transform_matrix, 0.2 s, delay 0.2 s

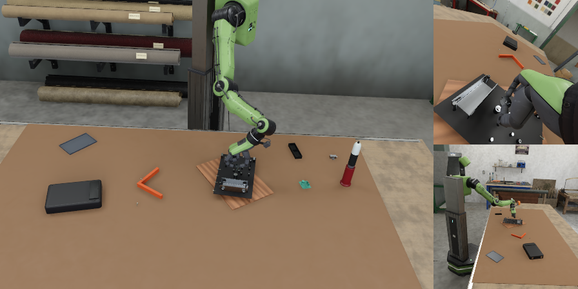R 393 -587 842, 3 -10 -99, -84 -55 2, 12, tips 18 28 107, 18 66 108, 7 45 63, -10 43 56. Base. Camera 955 -1786 1953, -39 70 -60, 86 51 4
matrix: 0.547 -0.836 0.035 0.393 -0.831 -0.548 -0.098 -0.587 0.101 0.025 -0.995 0.842; gripper: 0.012; thumb: 0.018 0.028 0.107; index: 0.018 0.066 0.108; middle: 0.007 0.045 0.063; ring: -0.010 0.043 0.056
base: 0.000 0.000 0.000

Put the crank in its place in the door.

matrix: 0.539 -0.841 0.043 0.394 -0.836 -0.541 -0.092 -0.588 0.101 0.014 -0.995 0.828; gripper: 0.000; thumb: 0.018 0.037 0.103; index: 0.019 0.057 0.104; ring: -0.010 0.042 0.057
